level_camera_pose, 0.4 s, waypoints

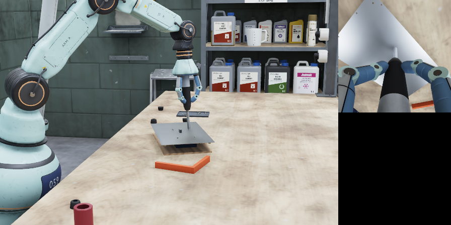R 63 328 1751, 5 100 -8, 42 -9 -90, 24, tips 0 -19 146, 16 10 145, -18 11 146. Base. Camera 1244, 0 21 98, 100 1 0
R516582688505600492542491410024t500500500i500500500m500500500 B500500500

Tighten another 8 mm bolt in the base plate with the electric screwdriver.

R516583684501600507542506410009t497527484i472483480m534476471
